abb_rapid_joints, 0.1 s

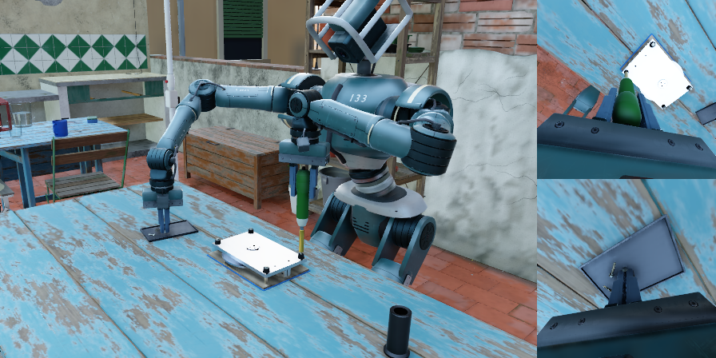R joints 97 47 -126 84 -81 60 151, 503 -317 16, 0 0 -100, -88 47 0, 3. L joints 89 35 -78 122 -85 101 -63, 352 99 205, 1 1 -100, 49 -87 0, 34. Torso joints 341. Base. Camera 1112 856 567, -62 -72 -30, -76 65 1
T_ROB_R: MoveAbsJ [96.8,46.8,-125.9,84.0,-80.9,60.0,151.1], vmax, fine, tool0;
T_ROB_R: g_MoveTo 2.8;
T_ROB_L: MoveAbsJ [89.3,34.9,-77.8,121.6,-84.9,100.9,-63.4], vmax, fine, tool0;
T_ROB_L: g_MoveTo 34.0;
Set_torso [340.9];
Set_base [0.0,0.0,0.0];

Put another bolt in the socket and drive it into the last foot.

T_ROB_R: MoveAbsJ [96.8,46.8,-125.9,83.9,-80.9,60.0,151.0], vmax, fine, tool0;
T_ROB_R: g_MoveTo 0.0;
T_ROB_L: MoveAbsJ [88.8,35.3,-77.9,121.6,-85.4,100.5,-63.9], vmax, fine, tool0;
T_ROB_L: g_MoveTo 0.0;
